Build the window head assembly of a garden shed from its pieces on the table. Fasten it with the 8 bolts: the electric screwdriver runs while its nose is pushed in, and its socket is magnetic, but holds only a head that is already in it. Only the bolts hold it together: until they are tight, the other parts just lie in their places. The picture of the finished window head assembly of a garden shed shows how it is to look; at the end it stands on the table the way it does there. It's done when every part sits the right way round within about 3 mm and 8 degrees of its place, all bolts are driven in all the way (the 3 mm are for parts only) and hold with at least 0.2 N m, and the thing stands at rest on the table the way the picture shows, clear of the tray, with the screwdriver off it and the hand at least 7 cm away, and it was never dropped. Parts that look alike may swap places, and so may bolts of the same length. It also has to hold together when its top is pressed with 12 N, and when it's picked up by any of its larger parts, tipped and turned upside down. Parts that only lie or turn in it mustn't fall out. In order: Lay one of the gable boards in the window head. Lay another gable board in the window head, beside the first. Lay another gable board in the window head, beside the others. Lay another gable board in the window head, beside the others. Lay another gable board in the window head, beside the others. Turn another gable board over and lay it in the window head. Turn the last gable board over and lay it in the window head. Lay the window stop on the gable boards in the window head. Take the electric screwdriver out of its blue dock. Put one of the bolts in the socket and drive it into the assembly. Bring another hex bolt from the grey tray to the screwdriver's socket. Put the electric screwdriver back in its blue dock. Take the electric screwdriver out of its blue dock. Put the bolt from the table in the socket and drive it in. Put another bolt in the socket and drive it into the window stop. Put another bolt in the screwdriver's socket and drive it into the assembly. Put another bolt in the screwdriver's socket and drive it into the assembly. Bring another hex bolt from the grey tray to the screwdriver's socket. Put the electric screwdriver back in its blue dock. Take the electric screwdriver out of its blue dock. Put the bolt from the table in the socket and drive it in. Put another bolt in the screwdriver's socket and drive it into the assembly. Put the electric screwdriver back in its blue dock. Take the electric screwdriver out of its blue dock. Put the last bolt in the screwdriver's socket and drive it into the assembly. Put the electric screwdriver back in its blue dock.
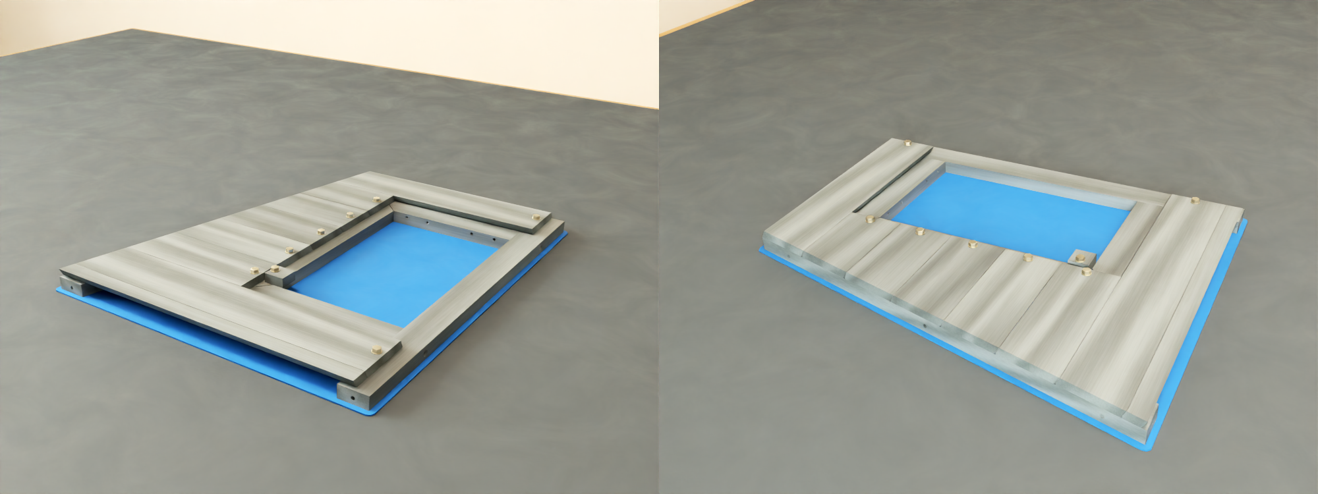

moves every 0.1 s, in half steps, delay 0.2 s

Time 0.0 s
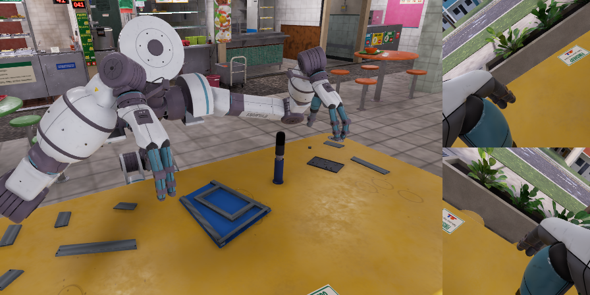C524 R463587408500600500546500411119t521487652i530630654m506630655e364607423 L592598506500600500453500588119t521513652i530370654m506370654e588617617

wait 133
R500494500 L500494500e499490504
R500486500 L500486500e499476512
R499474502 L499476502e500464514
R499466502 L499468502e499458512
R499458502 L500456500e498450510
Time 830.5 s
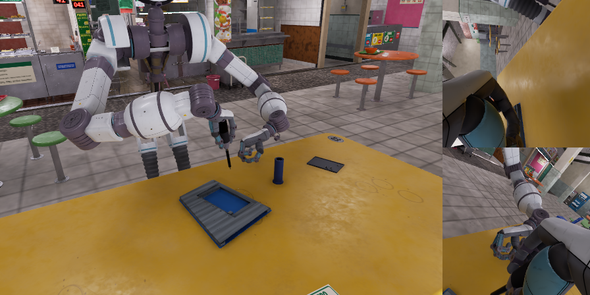C524 R501614517510599511557486581023t519531652i533571653m508577654e376589500 L532656560483564425598507484000t524448634i528436635m509445585e558599702

R463524419487524514500 L544452501517468506500t501493496i501506497
R468534436485522513500 L544450501515470505500e530440516
R478542452486520511500 L544450501513470506500t501492495i501507496
R489542473490512506500 L547454500513468506500t501494496i501505497m500500501
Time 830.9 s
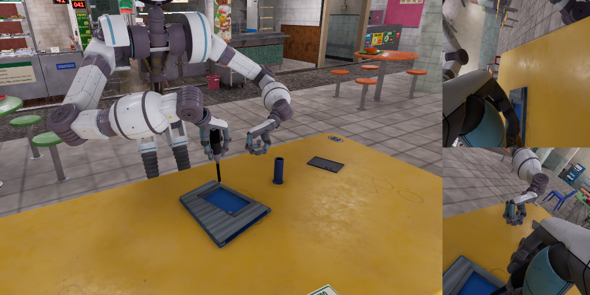C524 R492619499501600501571499570023t519531652i533571653m508577654e369585499 L542646560498574432599511509000t524448634i528436635m509445585e564587705

R496536489 L550458502514468507500t501501498i500498499m500500503
R499524497497502501500 L552462502513468506500t500507499i499492500
R500514500 L553470505512468508500t500509500i499491501m500500503e522442510
Re496498498 L555478506512468508500t500507501m500500503
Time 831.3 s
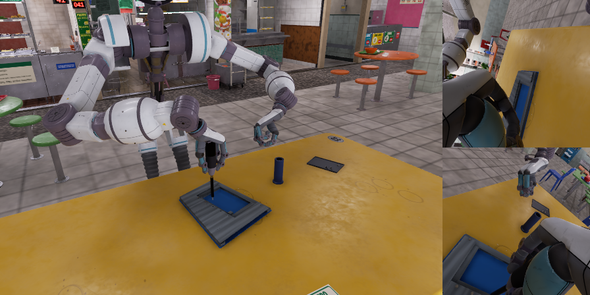C524 R490628493497600496576505565023t519531652i533571653m508577654e367586500 L553636560510581442593513534000t524449633i528435634m509445587e570574708

L556486504512468508500
R501492498 L558490503509466509500m500500504
L558502508511466510500
L558506508509468509500
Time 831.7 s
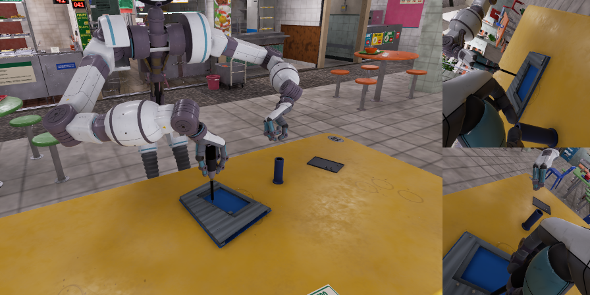C524 R490629493497600495576506564023t519531652i533571653m508577654e367586500 L567633562518587454579515559000t524457633i527427635m509445591e573564709

L557512507508468511500
L557524507510468511500
L561530507508468511500e514474489
L564534506507468512500
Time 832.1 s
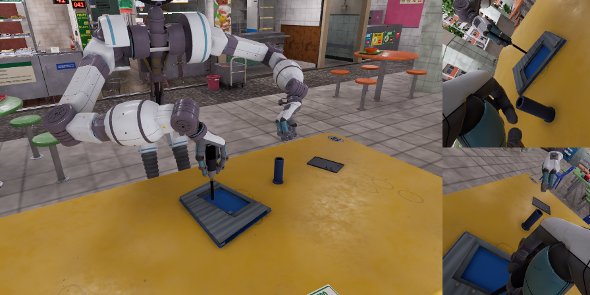C524 R490629493497600495576506564023t519531652i533571653m508577654e367586500 L579635563520591464563516576001t524457633i527427635m509445593e575560708

L563538507507468512500
L564538506507468512500
L564540506507470514500
L564542506508470515500
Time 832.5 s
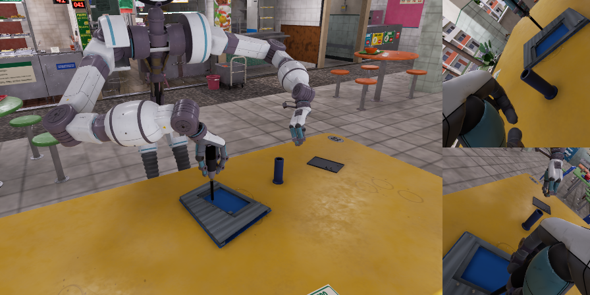C524 R490629493497600495576506564023t519531652i533571653m508577654e367586500 L592643565518595475542516590001t524457633i527427635m509445593e578556704

L563544507508470515500
L562542509506470516500
L561544511508470517500
L562540509508470517500
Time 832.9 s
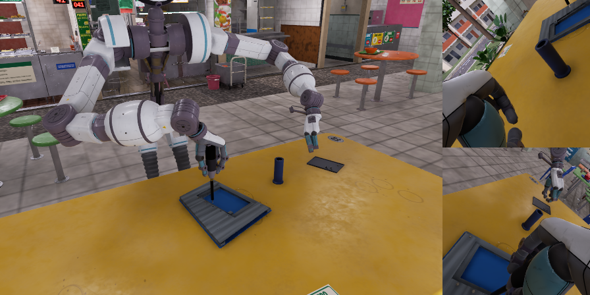C524 R490629493496600495576506564023t519531652i533571653m508577654e367587500 L607653567509598485515514598001t524457633i527427635m509445593e578561701

L560536504508470517500
L557532505508472517500
L556526504508474517500
L547520504508476515500
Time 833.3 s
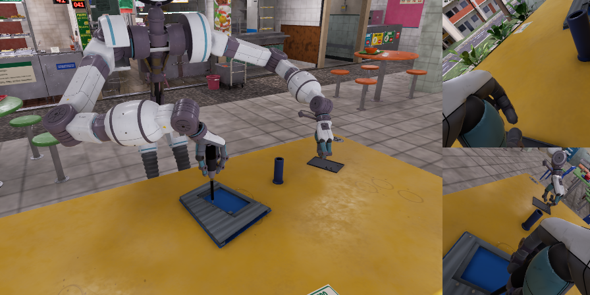C524 R490629493496600495576506564023t519531652i533571653m508577654e367587500 L619661569499600491494509599001t524457633i527427635m509445593e577571696

L538512505507480512500
R500498500501500498500 L525506503504488506500
L515500501501494503500
L506500501
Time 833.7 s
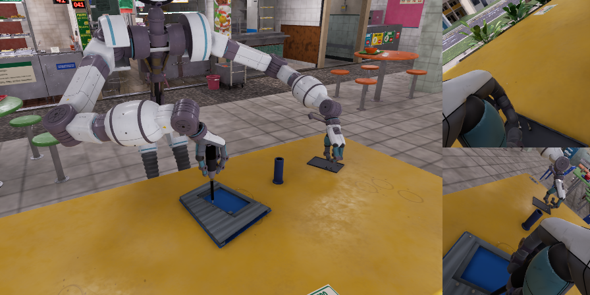C524 R490629493497600496576505564023t519531652i533571653m508577654e367587500 L628665570489599495477502597001t524457633i527427635m509445593e577576691

L502500501
R499496502
hold
hold
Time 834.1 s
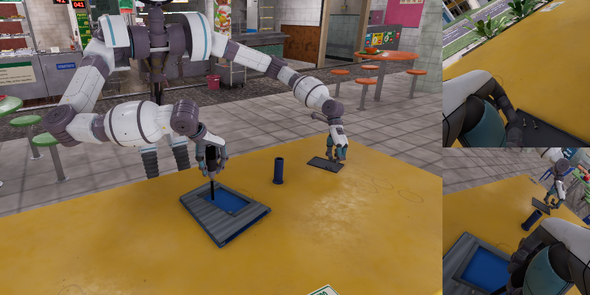C524 R490629493497600496576505564023t519531652i533571653m508577654e366587500 L629665570488599495476502597001t524457633i527427635m509445593e577576690

hold
hold
hold
hold
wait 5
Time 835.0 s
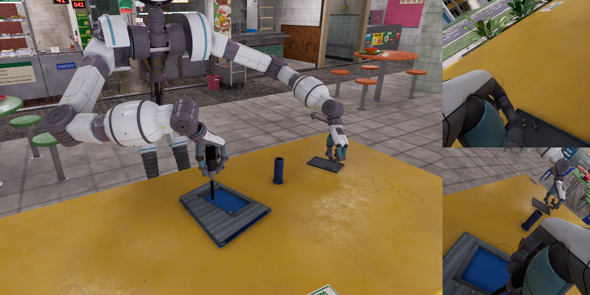C524 R490629493497600496576505564023t519531652i533571653m508577654e366587500 L629665570489599495476502597001t524457633i527427635m509445593e577576690

hold
hold
hold
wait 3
Rm500482491
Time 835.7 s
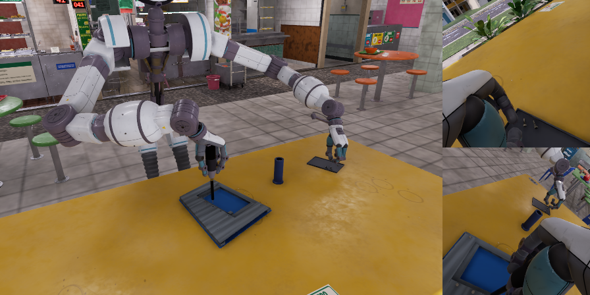C524 R490629493497600496576505564023t519531652i533571653m508577654e366587500 L629665570489599495476502597001t524457633i527427635m509445593e577576690

hold
hold
R500500500m499483492
R499506497
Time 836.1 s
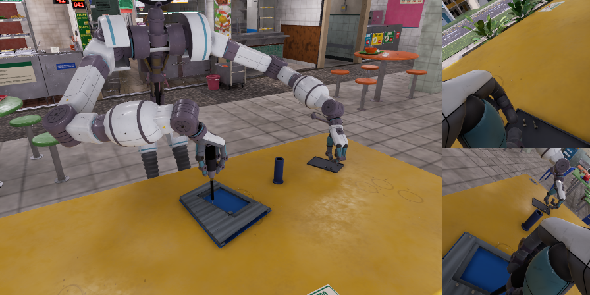C524 R490629493497600496576505564023t519531652i533571653m509577654e366587500 L629665570489599495476502597001t524457633i527427635m509445593e577576690

R497510496
R499510497
R501508498
R500506500
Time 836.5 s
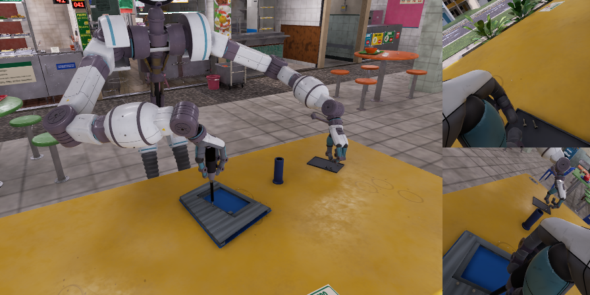C524 R490631492497600496576505564023t519531652i533571653m509577654e366588500 L629665570489599495476502597001t524457633i527427635m509445593e577576690

R498504499
R498502499
R500502500
R500502500
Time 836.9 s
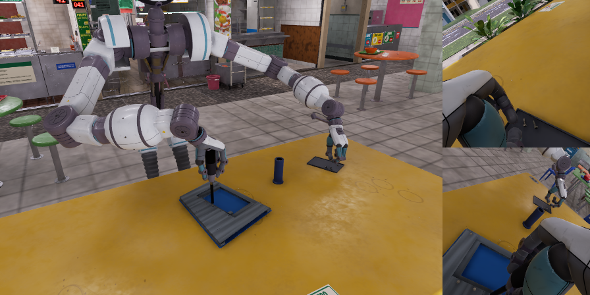C524 R490633492497600496576505564023t519531652i533571653m509577654e366588501 L629665570489599495476502597001t524457633i527427635m509445593e577576690

hold
R500502500
hold
R502504501
hold
R502504501
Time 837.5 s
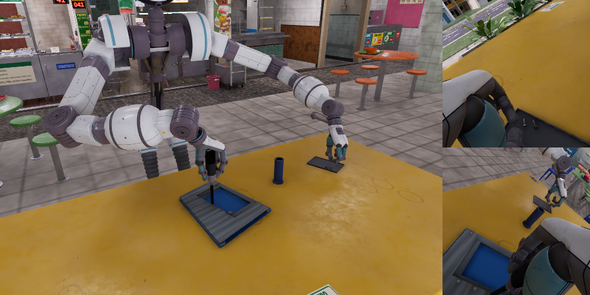C524 R490633492497600496576505564023t519531652i533571653m509577654e366588501 L629665570489599495476502597001t524457633i527427635m509445593e577576690

R501504503
R499504502
R497504501
R498506499
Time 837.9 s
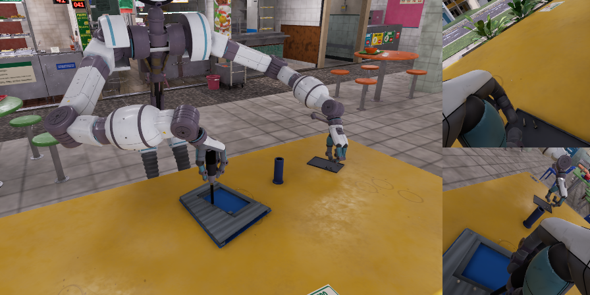C524 R490633492497600495576505564023t519531652i533571653m509577654e367588501 L629665570489599495476502597001t524457633i527427635m509445593e577576690

Rt504530491
hold
hold
hold
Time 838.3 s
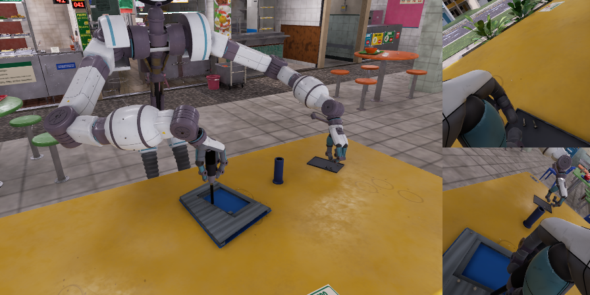C524 R490634492497600495576505564023t519531652i533571653m509577654e366589501 L629665570489599495476502597001t524457633i527427635m509445593e577576690

hold
hold
hold
R500496500
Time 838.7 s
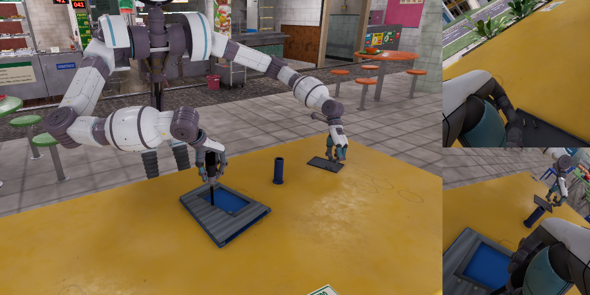C524 R490635492497600496576505564023t520531652i533571653m509577654e366589501 L629665570488599495476502597001t524457633i527427635m509445593e577576690

hold
R500496500499500502500
hold
hold
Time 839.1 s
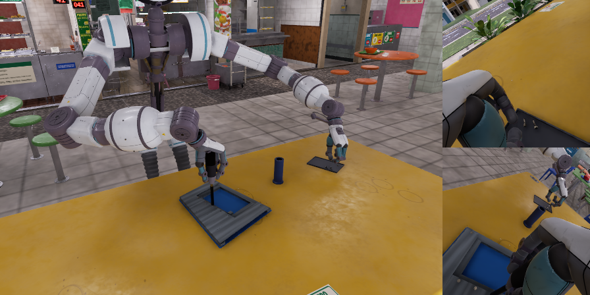C524 R490634492497600496576505564023t520531652i533571653m509577654e366589501 L629665570489599495476502597001t524457633i527427635m509445593e577576690

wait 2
Rm498482491
hold
R500500500m499482491
R500508500
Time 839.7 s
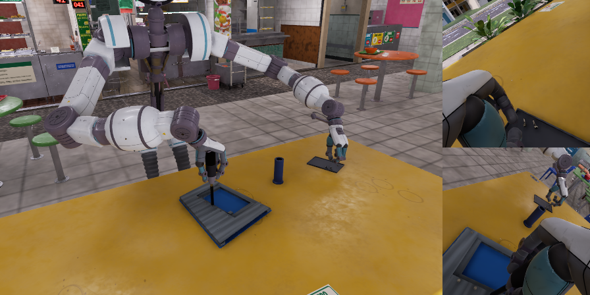C524 R490634492497600496576505564023t520531652i533571653m508577654e366589501 L629665570489599495476502597001t524457633i527427635m509445593e577576690

R500518500
R500522500
R498522499
R498520499
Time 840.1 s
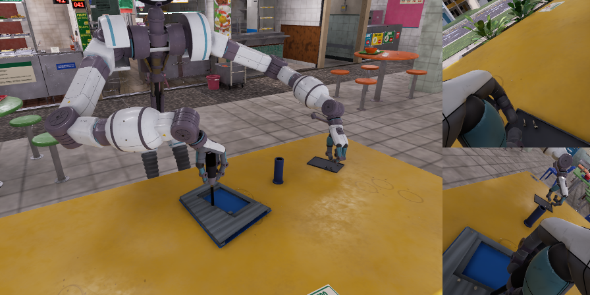C524 R490636492497600496576505564023t520531652i533571653m509577654e367590502 L629664570489599495476502597001t524457633i527427635m509445593e577576690

hold
Rt505531490i498488495m499485493
hold
Rm499485494
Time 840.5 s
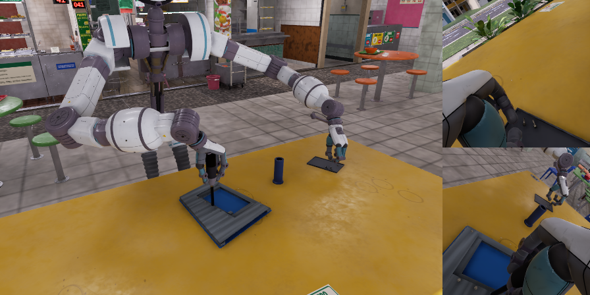C524 R490636492497600495576505564023t520531652i533571653m509577653e367590502 L629665570489599495476502597001t524457633i527427635m509445593e577576690

hold
Re504526515
hold
hold
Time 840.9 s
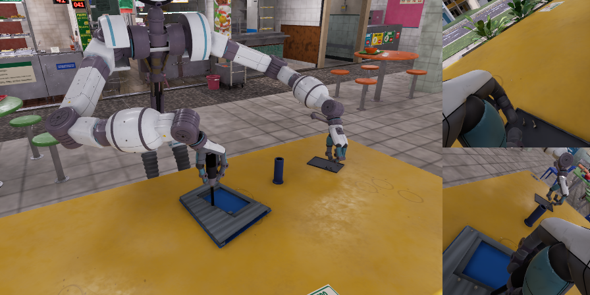C524 R490636492497600495576505564023t520531652i533571653m509577654e367592503 L629665570489599495476502597001t524457633i527427635m509445593e577576690

R498516499
hold
hold
R498514499
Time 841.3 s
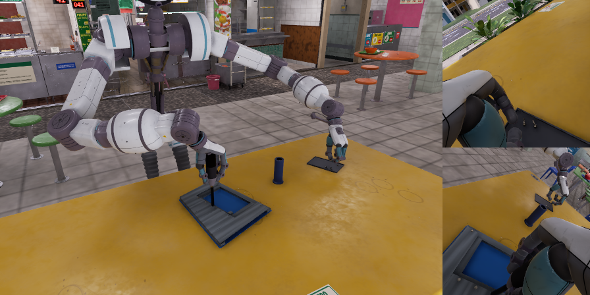C524 R490637492497600495576505564023t520531652i533571653m509577654e367593503 L629665570489599495476502597001t524457633i527427635m509445593e577576690

hold
hold
R498516499
hold
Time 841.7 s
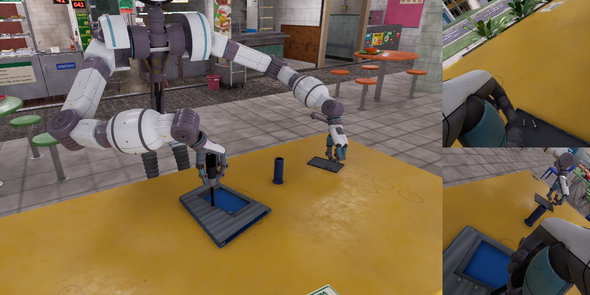C524 R490637492497600495576505564023t520531652i533571653m509577654e367593503 L629665570489599495476502597001t524457633i527427635m509445593e577576690

hold
hold
hold
hold
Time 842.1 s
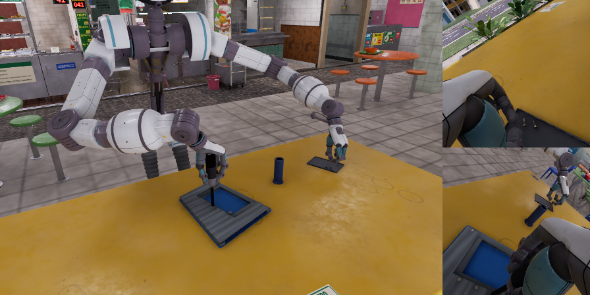C524 R490637492497600495576505564023t520531652i533571653m509577654e367593503 L629664570489599495476502597001t524457633i527427635m509445593e577576690

L497504496t500501500i500499500
L487510494
R498516499 L476516489t500502500i500498500
L471522486
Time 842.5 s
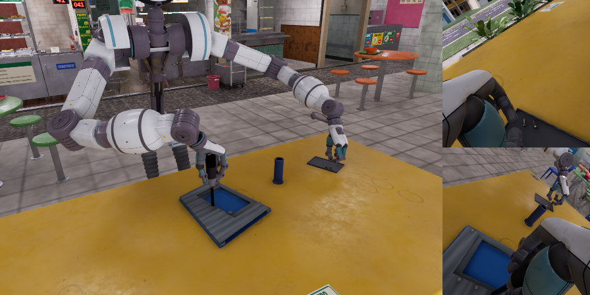C524 R490637492497600495576505564023t520531652i533571653m509577654e367593503 L628665569488599495476502597001t524458633i527426635m509445593e577576690

L475524488500498500500
L486522493
L495516497
L501510498
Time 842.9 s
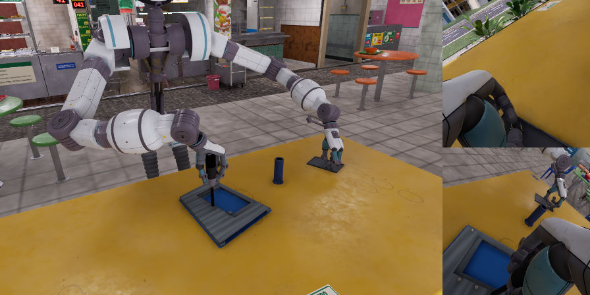C524 R490637492497600495576505564023t520531652i533571653m509577654e367593503 L623669567489599495475502597003t524459633i527425635m509445593e576579690

R498516499 L500506500
L499504502e504492502
L499502506
L500502509
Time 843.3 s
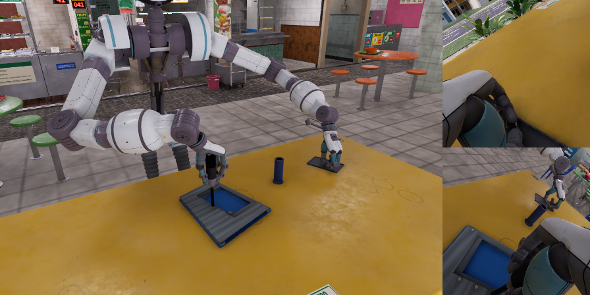C524 R490637492497600495576505564023t520531652i533571653m509577654e367593503 L622671568489599495475502597003t524459633i527425635m509445593e576579690

L499502513
L496502514
L496502514
R500516500 L497504512
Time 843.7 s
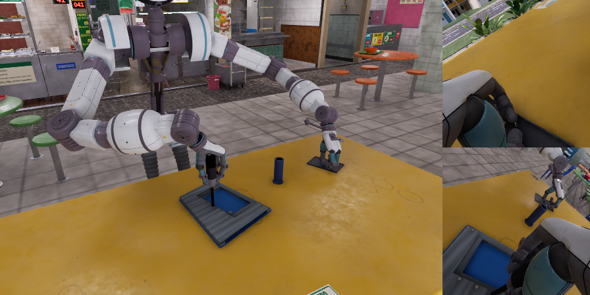C524 R490637492497600495576505564023t520531652i533571653m509577654e367593503 L622671571489599495475502597003t524459633i527425635m509445593e576577692

L498502508i499499500
L500496504
R498516499 L500490500
L502486496
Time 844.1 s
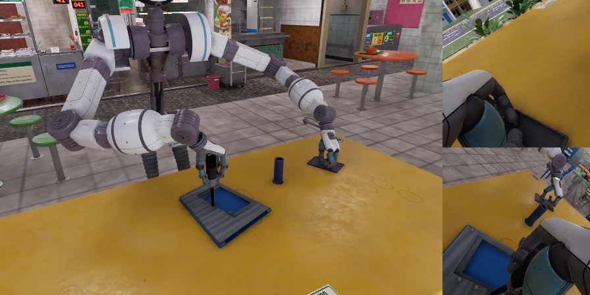C524 R490637492497600495576505564023t520531652i533571653m509577654e367593503 L621671573489599495475502597004t524459633i527425635m509445593e576575694

L501490498
hold
L501500498
R498516499
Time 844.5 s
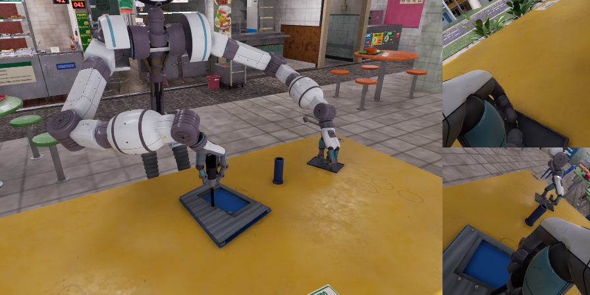C524 R490638492497600495576505564023t520531652i533571653m509577654e367593503 L621669573489599495475502597004t524459633i526424635m509445593e577573694

hold
hold
hold
R498516499
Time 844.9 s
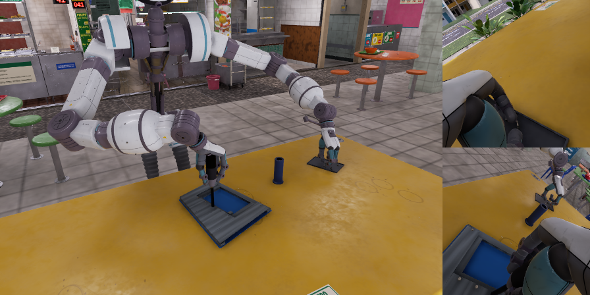C524 R490638492497600495576505564023t520531652i533571653m509577654e367593503 L621669573489599495475502597004t524459633i526424635m509445593e577573694

hold
Ri498489496
Rm499484493 L500502500502498501500
R499516497 L500500500500494500500t500497499i500503499m500500499
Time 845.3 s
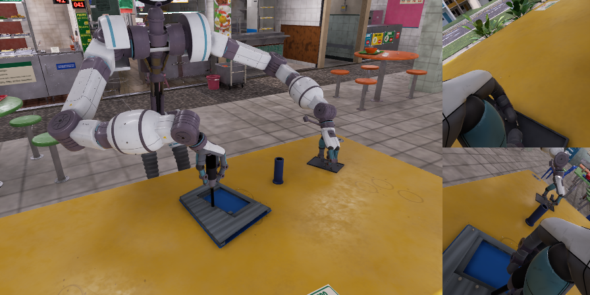C524 R490638492497600495576506565023t518531652i533570653m509577654e367593503 L621669573489599495475502597004t524459633i526424635m509445593e577573694

L500498500500488500500t501493497i501506497m500501496
Rt506531491 L501498503500480500500t501489495i502510495
L501498503500472500500t501490496m500500496
L501498503500468500500t500495498i500504499m500500496
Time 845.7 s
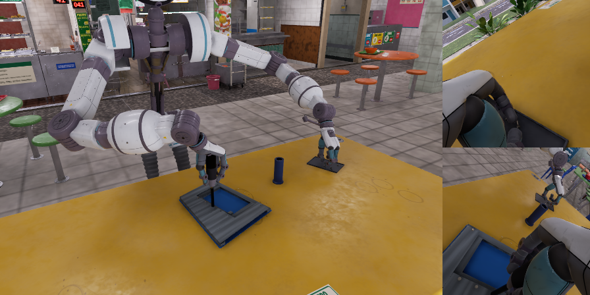C524 R490638492497600495576506565023t519531652i533571653m509577654e367593503 L621668573489599495469502595000t525455632i527428633m509446591e578570696

L500498504501464498500t499507504i499494504m500500503
Rt506531490 L498498504500464500500
L501496503500464500500i499495503m500501504
L501498503500464500500m499499502
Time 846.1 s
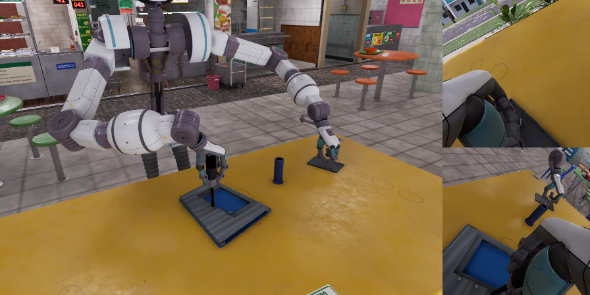C524 R490638492497600495576505565023t519531652i533571653m509577654e367593503 L621668574491599492446502584000t525452631i527430633m509446589e578567698

Rt507531490 L501498503501464498500
L501498503503464499500
L501496503503462499500
L500496504501462498500
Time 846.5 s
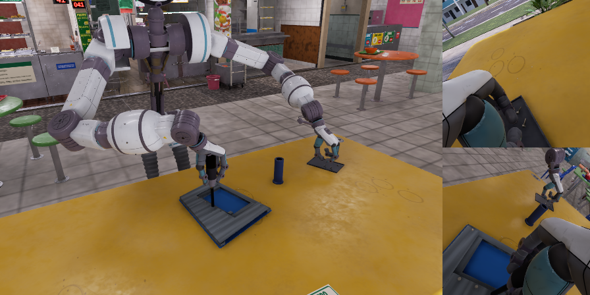C524 R490638492497600495576505565023t520531652i533571653m509577654e367593503 L622667575493599489425502567000t524457633i527427635m508446592e572577702

L500498504500464500500e472550498
L501498503500464500500
Ri497488495 L500498500503464499500
L499500502503464499500
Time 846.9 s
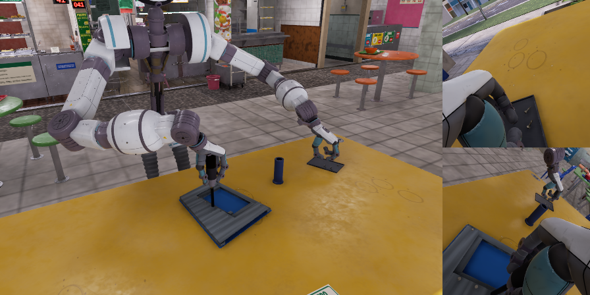C524 R490638492497600495576505565023t520531652i534571653m509577654e367593503 L622665576496599487410502543000t524457633i527427635m508446593e565588702

R498518499 L499498502503466499500
L497500501502470501500
L498500499502476501500
L500500500503484499500
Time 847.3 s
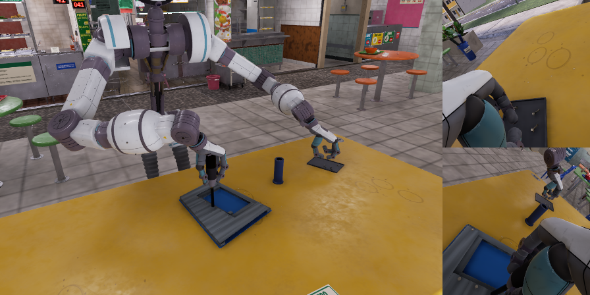C524 R490638492497600495576505565023t520531652i533571653m509577654e367593503 L622664577500599487401502516000t524457633i527427635m508446593e561598698

L501500498503490499500
Le504500497
L501502498500500500500
Rt504531491 L501502498
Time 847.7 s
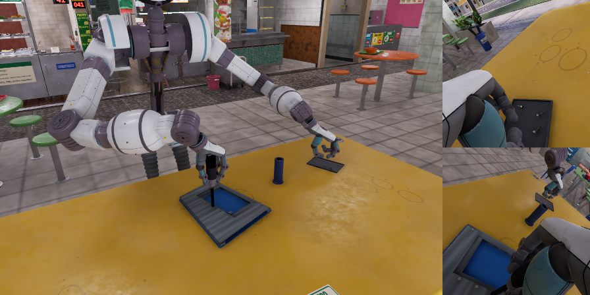C524 R490638492497600495576506565023t520531652i533571653m509577654e367593503 L622664577502599488400503507000t524457633i527427635m508446593e560600696

hold
R498516499
R498514499
R498510499
